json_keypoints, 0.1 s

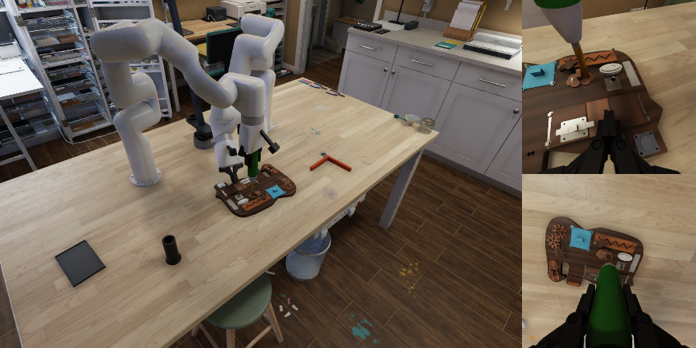R 449 -72 202, 0 0 -100, 14 -99 0, 37. L 343 -79 46, 73 -26 -63, -33 -94 1, 0. Camera 1099 -630 826, -57 53 -63, 66 75 2
{"right": {"points": [448.9, -72.6, 322.3, 445.4, -44.1, 202.3, 453.5, -100.2, 202.2]}, "left": {"points": [256.0, -48.1, 121.8, 340.1, -88.6, 45.8, 346.7, -69.7, 45.7]}}

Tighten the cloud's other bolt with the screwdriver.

{"right": {"points": [448.4, -73.1, 316.7, 446.9, -61.9, 196.8, 449.8, -82.1, 196.6]}, "left": {"points": [256.1, -46.8, 114.1, 339.2, -87.3, 36.9, 345.9, -68.3, 36.8]}}
